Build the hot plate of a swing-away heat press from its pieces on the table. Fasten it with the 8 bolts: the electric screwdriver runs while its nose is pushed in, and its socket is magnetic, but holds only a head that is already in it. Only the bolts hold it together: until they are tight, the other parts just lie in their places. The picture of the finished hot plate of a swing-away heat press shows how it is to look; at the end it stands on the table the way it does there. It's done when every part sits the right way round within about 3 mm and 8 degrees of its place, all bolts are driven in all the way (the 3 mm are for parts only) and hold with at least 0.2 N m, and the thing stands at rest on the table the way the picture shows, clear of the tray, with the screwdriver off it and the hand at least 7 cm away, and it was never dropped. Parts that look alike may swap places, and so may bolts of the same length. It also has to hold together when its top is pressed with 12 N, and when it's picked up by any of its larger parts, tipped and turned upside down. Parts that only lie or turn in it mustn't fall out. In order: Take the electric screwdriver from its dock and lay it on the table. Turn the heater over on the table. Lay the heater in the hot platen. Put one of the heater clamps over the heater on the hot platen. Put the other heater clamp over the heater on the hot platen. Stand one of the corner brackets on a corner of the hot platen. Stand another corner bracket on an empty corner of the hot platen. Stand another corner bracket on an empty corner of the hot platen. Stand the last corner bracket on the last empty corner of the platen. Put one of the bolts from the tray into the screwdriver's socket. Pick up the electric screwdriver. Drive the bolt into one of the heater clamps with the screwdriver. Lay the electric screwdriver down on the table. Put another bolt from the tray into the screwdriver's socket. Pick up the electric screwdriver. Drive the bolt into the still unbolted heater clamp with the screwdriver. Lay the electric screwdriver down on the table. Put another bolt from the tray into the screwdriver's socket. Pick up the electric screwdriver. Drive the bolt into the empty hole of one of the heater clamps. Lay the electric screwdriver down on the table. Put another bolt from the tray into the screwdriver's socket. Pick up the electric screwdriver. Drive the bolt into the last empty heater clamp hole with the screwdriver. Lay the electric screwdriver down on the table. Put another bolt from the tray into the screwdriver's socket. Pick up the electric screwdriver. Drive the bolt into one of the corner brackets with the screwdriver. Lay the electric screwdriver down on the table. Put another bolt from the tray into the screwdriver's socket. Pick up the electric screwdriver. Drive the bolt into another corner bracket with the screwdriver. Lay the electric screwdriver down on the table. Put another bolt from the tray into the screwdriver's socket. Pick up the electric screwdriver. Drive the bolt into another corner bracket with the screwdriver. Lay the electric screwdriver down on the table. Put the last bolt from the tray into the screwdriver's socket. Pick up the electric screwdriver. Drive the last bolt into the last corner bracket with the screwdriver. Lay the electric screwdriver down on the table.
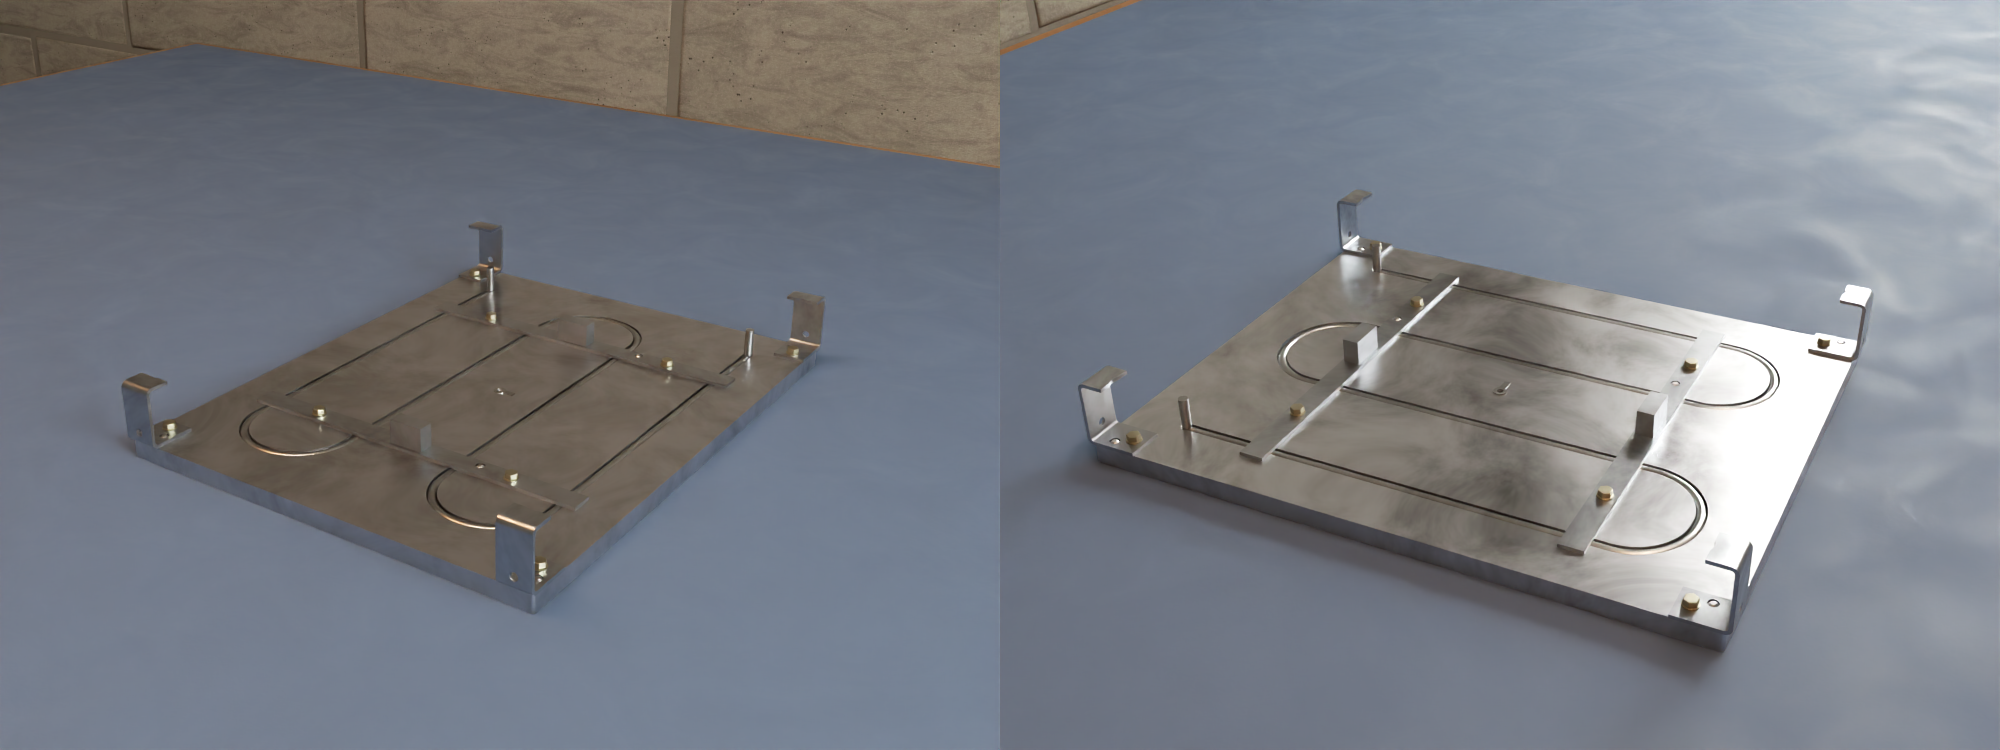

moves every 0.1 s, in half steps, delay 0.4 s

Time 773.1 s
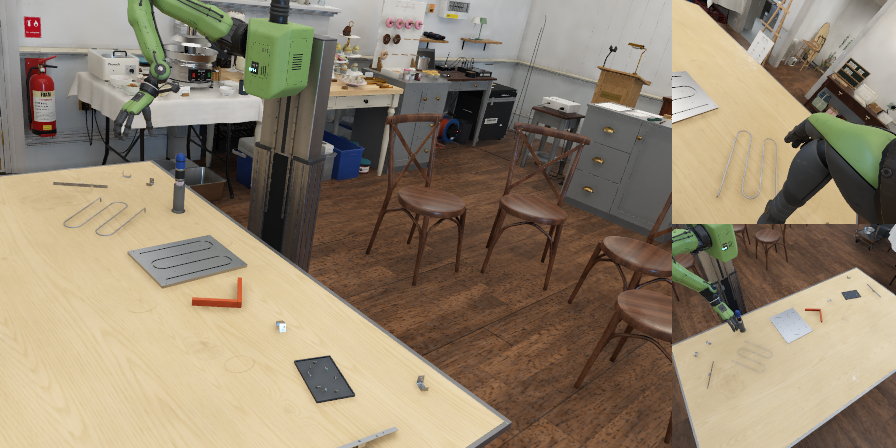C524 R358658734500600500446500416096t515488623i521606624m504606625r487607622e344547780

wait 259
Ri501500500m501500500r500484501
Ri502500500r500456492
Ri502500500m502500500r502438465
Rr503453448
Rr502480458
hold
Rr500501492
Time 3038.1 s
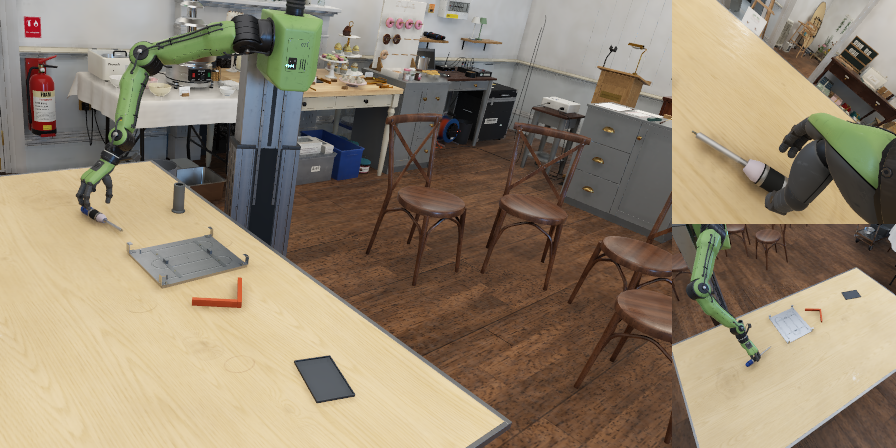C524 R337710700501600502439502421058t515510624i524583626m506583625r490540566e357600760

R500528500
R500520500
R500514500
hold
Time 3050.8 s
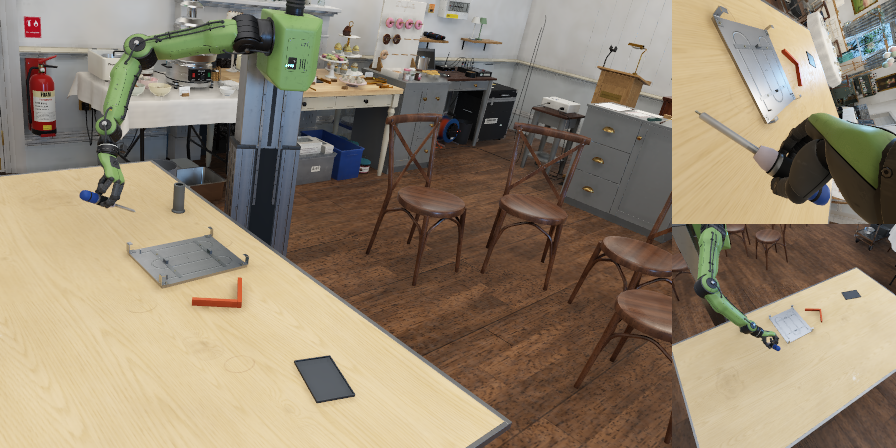C524 R350694672464587466579509439026t516529623i523569625m506569624r490543556e356593746

R518486487485468507500
R520486487485468507500
R520486489483468507500
R520486491481468507500i499487496
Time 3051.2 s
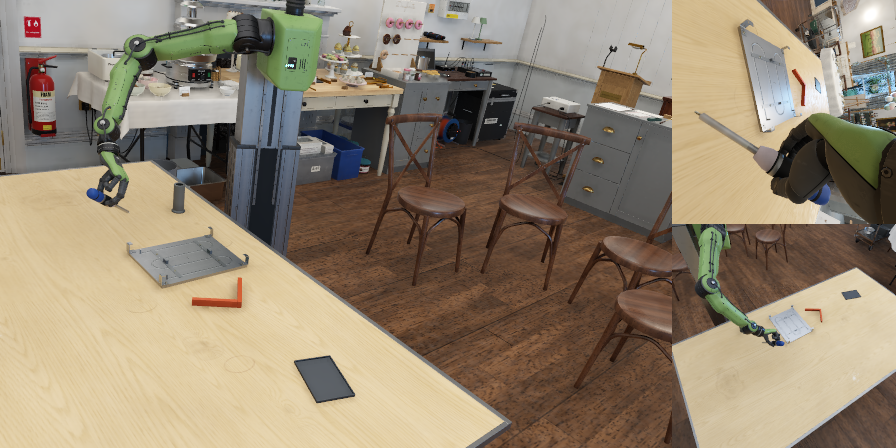C524 R354690667468580450591511459026t516529623i523569625m506569624r490543556e357594746

R522486492481468507500
R521484494481470505500
R519486495483476503500
R514490498486482502500
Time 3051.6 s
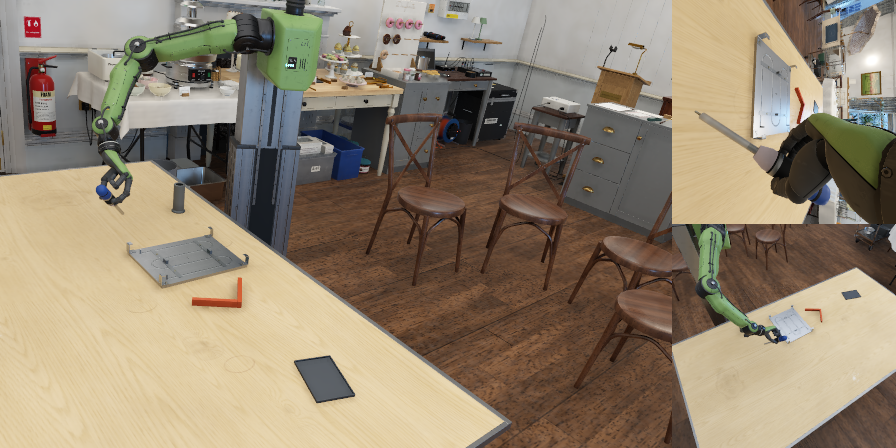C524 R358687664477572434597512480026t516529623i523569625m506569624r490543556e357595746

R514492498487486502500
R514492500487486502500
R514490500488486500500
R514490500488486500500
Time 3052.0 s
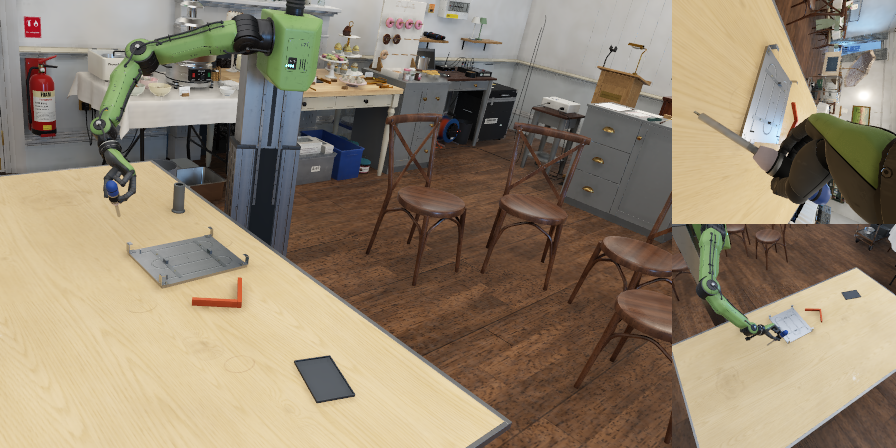C524 R363684662489562422599514497026t516529623i523569625m507569624r490543556e357597746

R514490500488488500500
R514492502488488500500
R516490503486486500500
R516490503486486500500
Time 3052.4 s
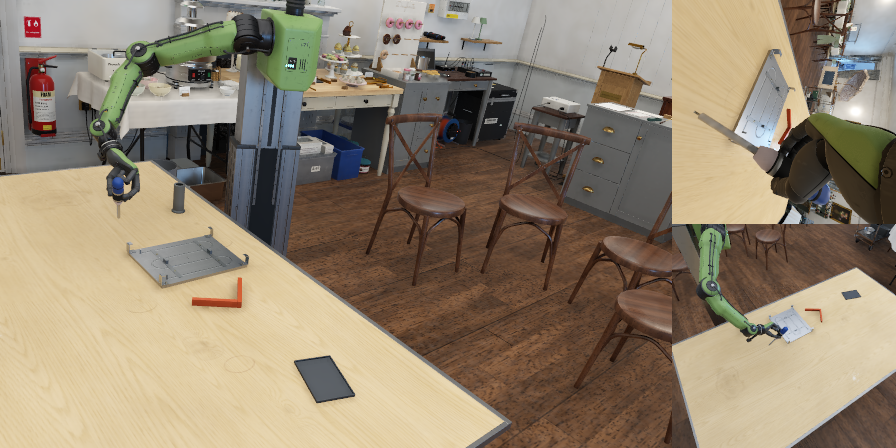C524 R366682662497554416599515506026t516529623i523569625m507569624r490543556e358598747

R515492505486488500500
R515492505486488500500
R515490505486488498500
R515490505486488498500
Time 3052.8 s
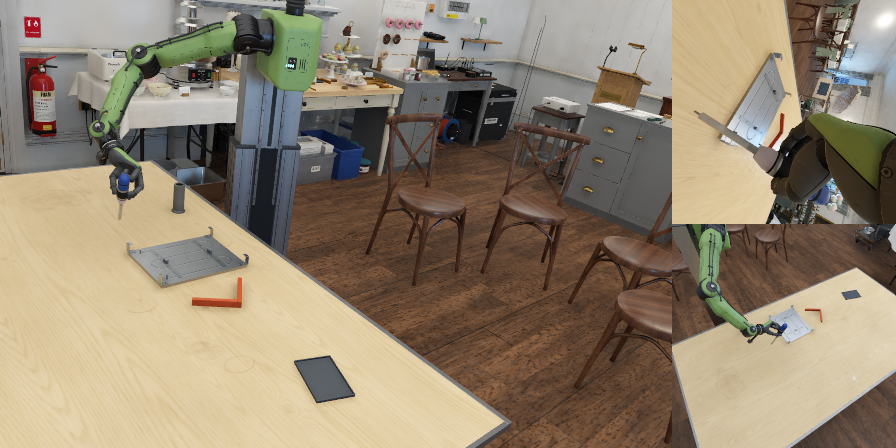C524 R369680662505546411598516514026t516529623i523569625m507569624r490543556e358600748

R515490507484490497500
R517490507484490497500
R517490509484490497500
R517488509484490497500
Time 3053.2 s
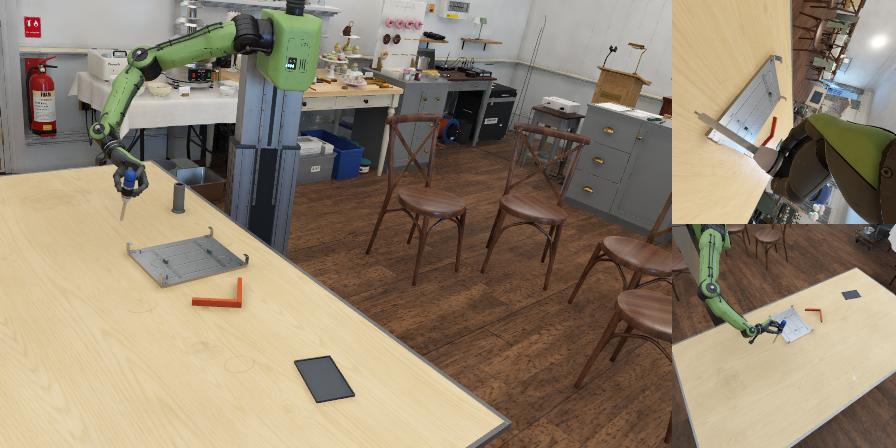C524 R372678663513537408596517521026t516529623i523569625m507569624r490543556e359602749

R517488507484490497500
R517488507484490497500
R517490509485492495500
R516490511485492495500t500523492
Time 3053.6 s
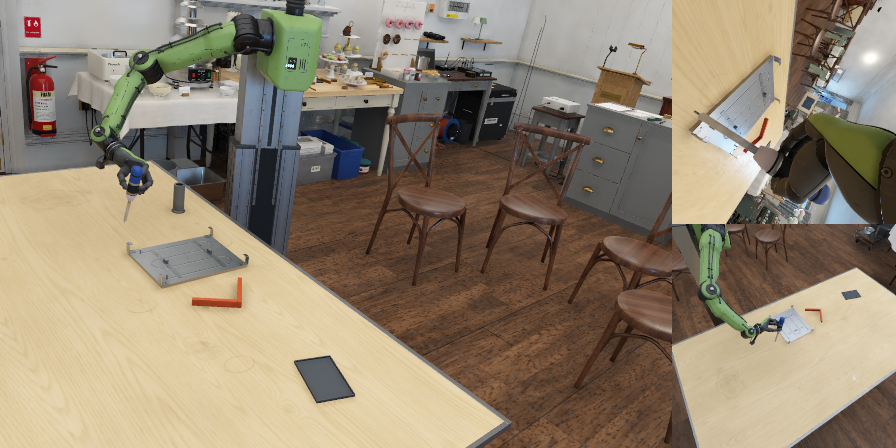C524 R376676664521526406595518526025t516529623i523569625m507569624r490543556e360605750

R516490511487492496500
R515490509487494496500
hold
R504496503496498499500
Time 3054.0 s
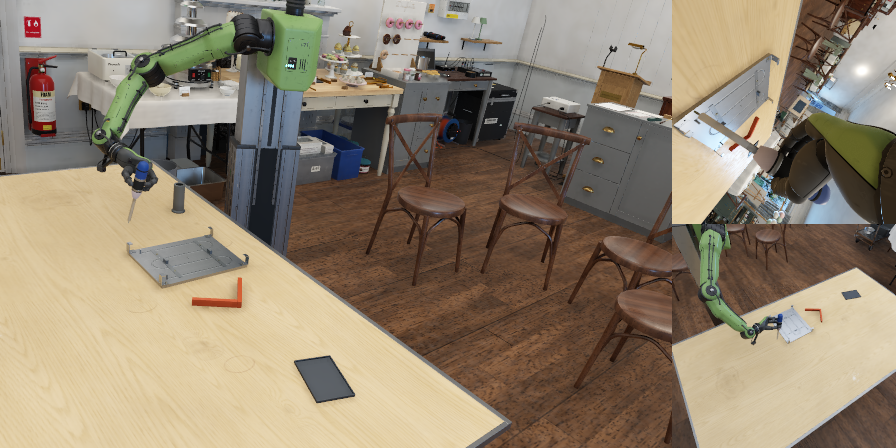C524 R379674666527515405594519530025t516529623i523569625m507569624r490543556e361608751

hold
hold
hold
Rt501524492
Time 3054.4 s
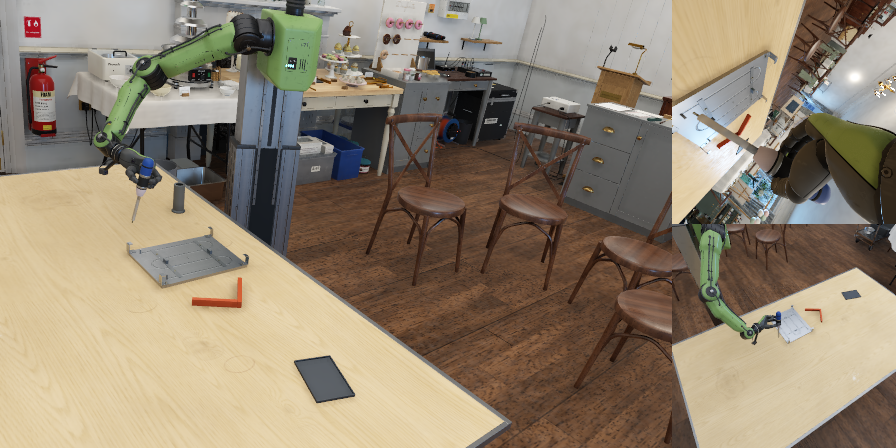C524 R382672667531507405593519532026t515528623i523569625m507569624r490543556e362610752

R500502500
R500512500e500512500
R500524500i499488497e500526500
R500530500t501524491e500532498
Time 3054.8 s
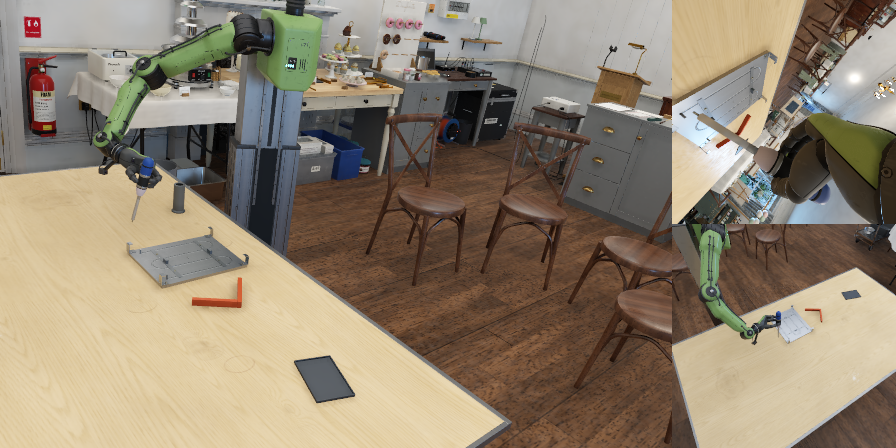C524 R382672667532507405593519532026t515528623i523569625m507569624r490543556e362610752

R500522498m499487495
hold
hold
hold
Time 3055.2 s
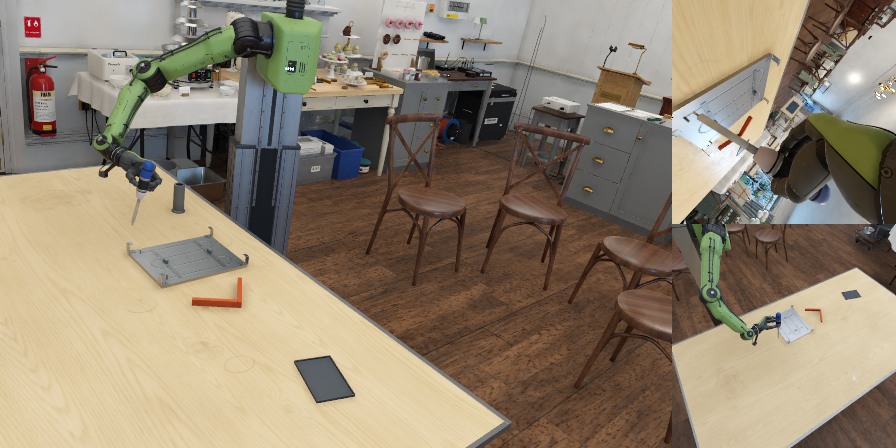C524 R382675667532507405593519532026t515528624i524569625m507569624r490543556e362612752

hold
hold
hold
hold
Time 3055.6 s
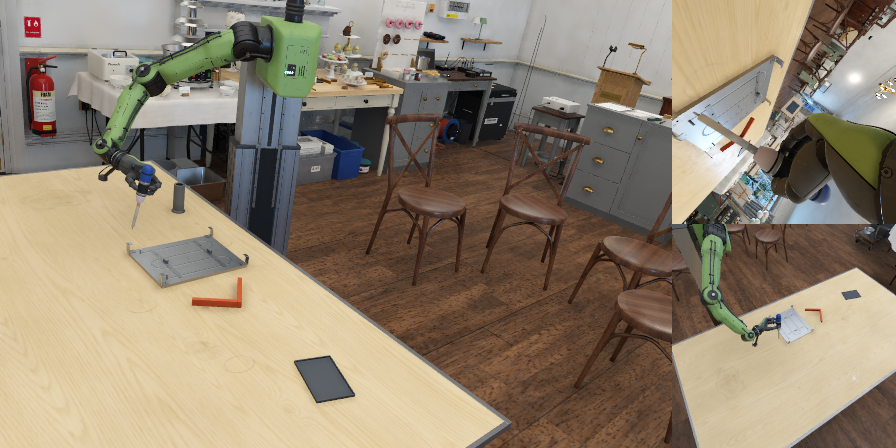C524 R382677667532507405593519532025t516529623i524569625m506569624r490543556e362615752

hold
hold
hold
hold
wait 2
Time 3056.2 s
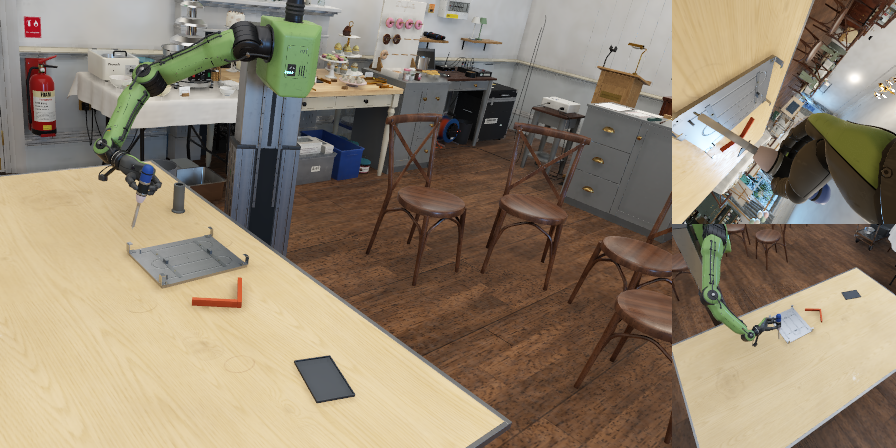C524 R382677667532507405593519532025t516529623i524569625m506569624r490543556e362615752

hold
Ri498487496
hold
hold
Rt502524492i499487497
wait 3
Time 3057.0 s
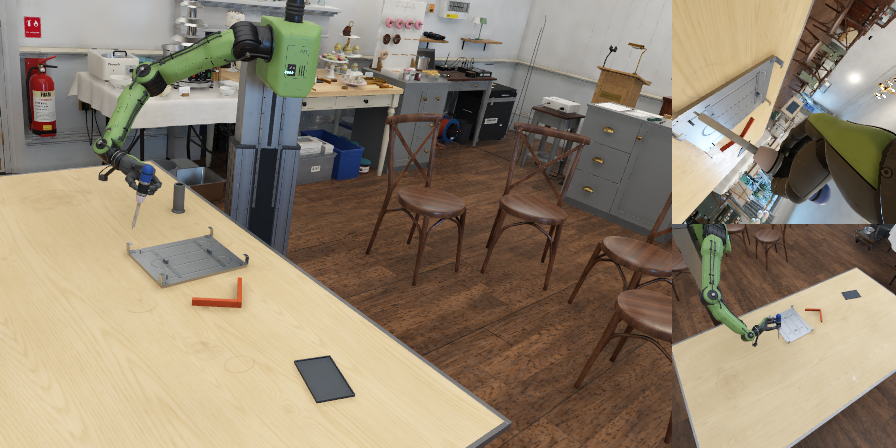C524 R382677667532507405593519532025t515529623i523569625m506569624r490543556e362615752

Rt501524491
hold
hold
hold
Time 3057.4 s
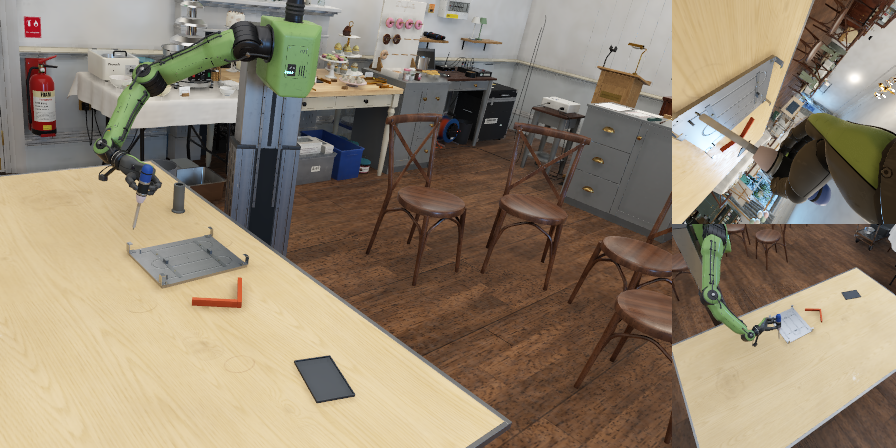C524 R382677667532507405593519532026t516528624i524569625m506569624r490543556e362615752

Ri498487496
hold
hold
Rt500524492m500488496
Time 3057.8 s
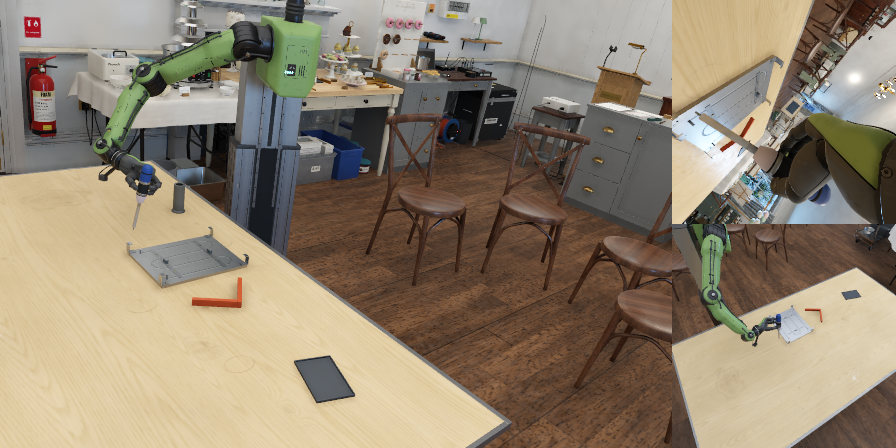C524 R382677667532507405593519532025t516529623i524569625m506569624r490543556e362615752

hold
hold
hold
Rt501524491
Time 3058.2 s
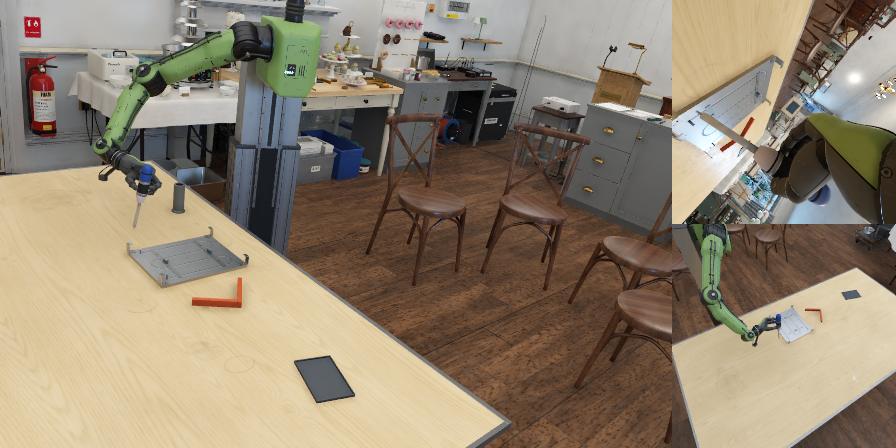C524 R382677667532507405593519532025t516529623i523569625m506569624r490543556e362615752

hold
hold
hold
hold
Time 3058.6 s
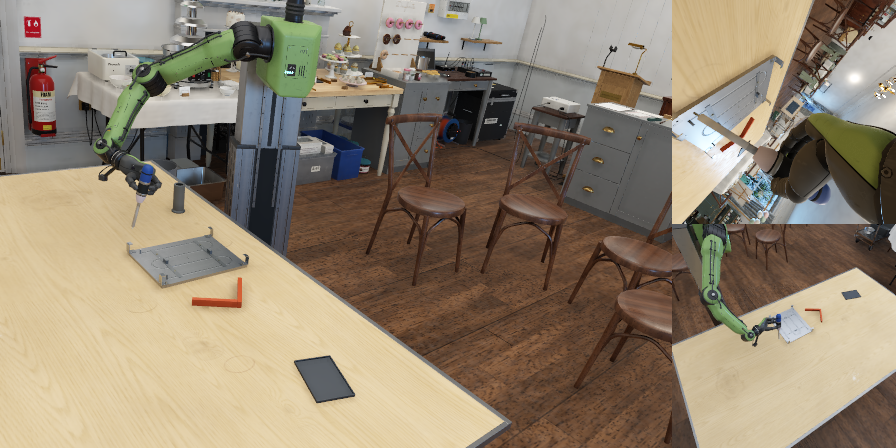C524 R382677667532507405593519532026t516528624i523568625m507569624r490543556e362615752

hold
hold
hold
hold
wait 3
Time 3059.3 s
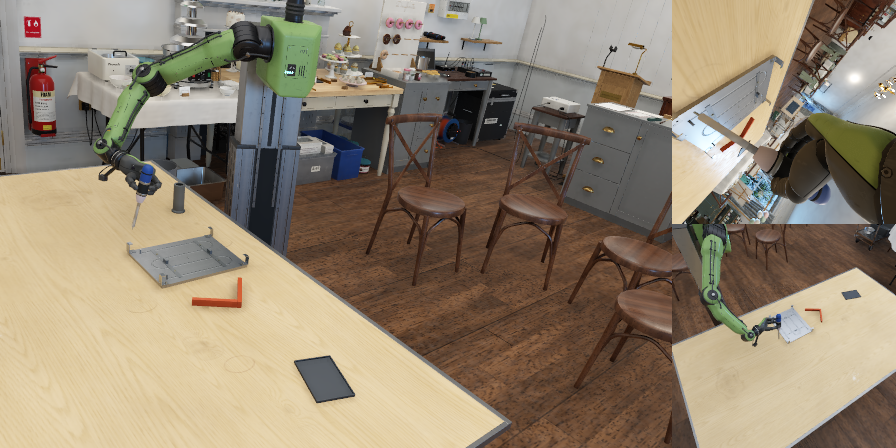C524 R382677667532507405593519532025t516528623i523569625m507569624r490543556e362615752

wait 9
R503500492500504500500
R505502481502508500500
R511506469502512502500
R515512460500516502500
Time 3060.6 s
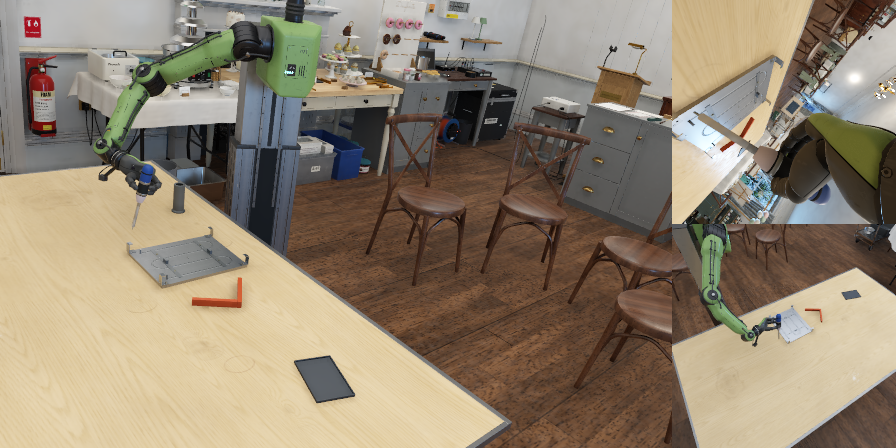C524 R382677667532507405593519532025t516528623i523569625m507569624r490543556e362615752

R519516459500520502500
R523520461500522500500
R525520470498520500500
R526520478496516501500
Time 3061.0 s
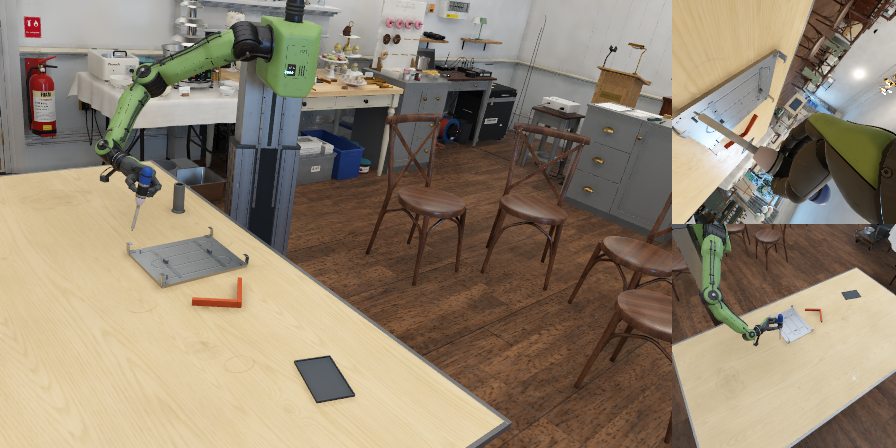C524 R383678664527508404594520528025t516528623i523569625m507569624r490543556e363617752

R519518483496514501500
R513516486498512500500
R504512489498510500500
R499510492498508502500
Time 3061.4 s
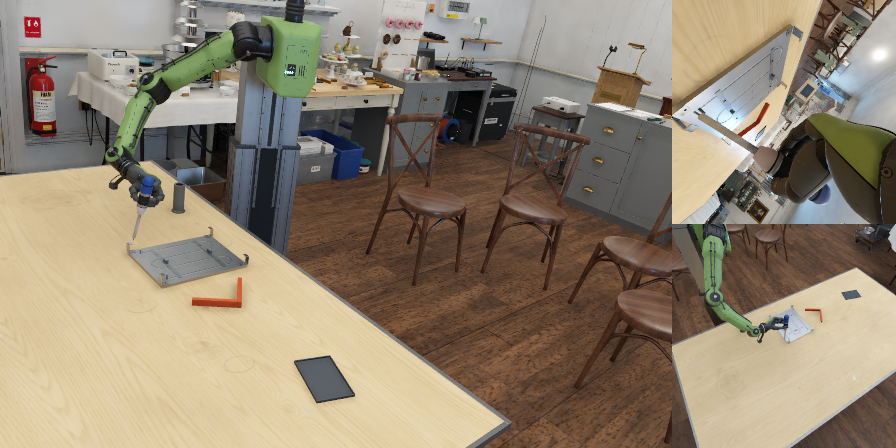C524 R386682655513507401597520514025t516529623i523569625m507569624r490543556e367623752

hold
R500500498500502500500
hold
hold
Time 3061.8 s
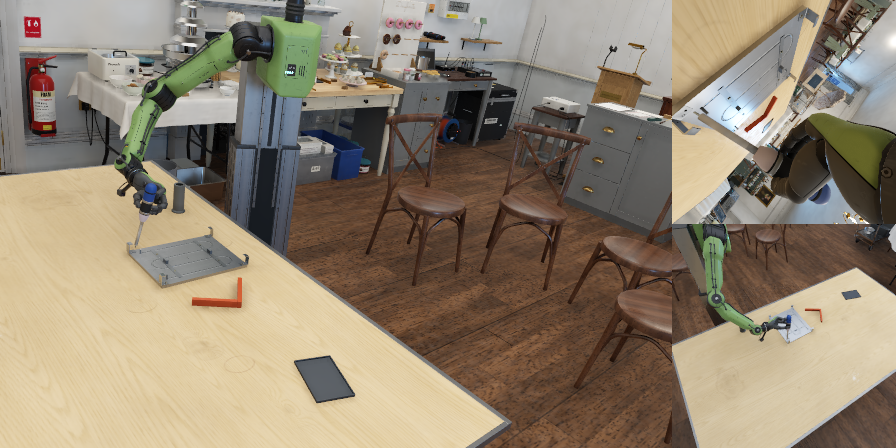C524 R389686652504505400598521505025t516529623i523569625m507569624r490543556e371628753

hold
hold
hold
hold
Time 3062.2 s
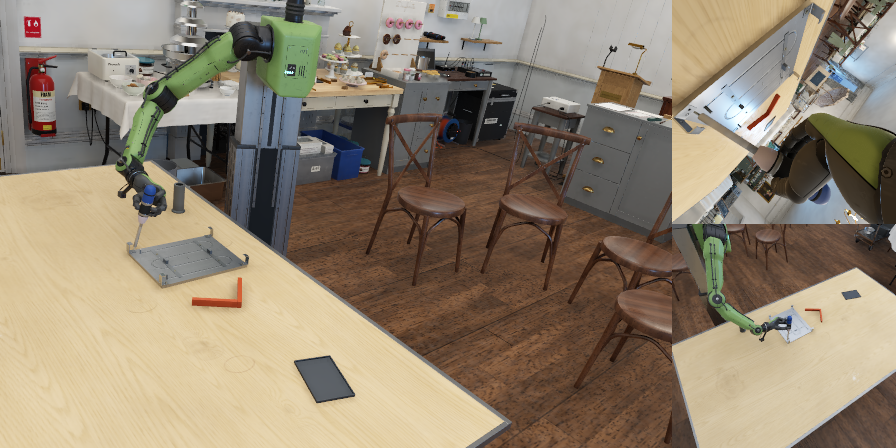C524 R388686651502504400598521503025t516529623i523569625m507569624r490543556e372629752

hold
hold
hold
hold
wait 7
